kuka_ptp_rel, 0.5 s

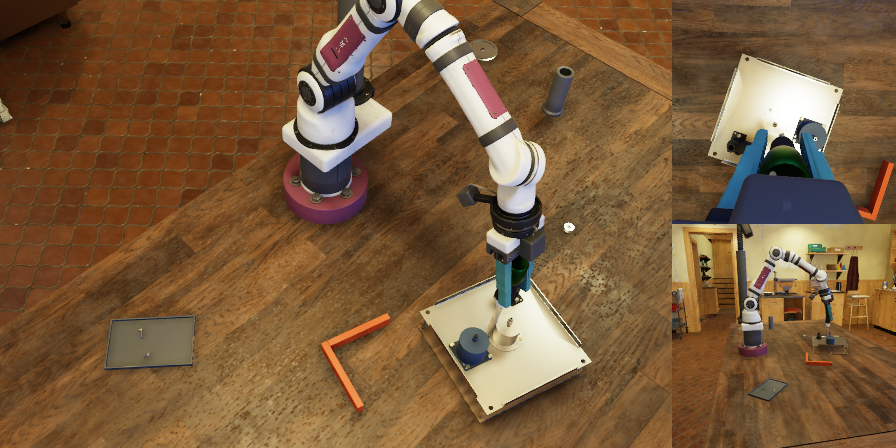R joints 5 23 99 -13 50 -15, 459 -43 956, 26 -2 -97, -7 -100 0, 34. Camera 673 -657 1880, -42 44 -79, 70 71 2

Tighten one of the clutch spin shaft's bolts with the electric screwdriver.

PTP_REL {A1 0.01, A2 0.25, A3 -0.13, A4 0.05, A5 -0.15, A6 0.03}
GRIP(24.1)
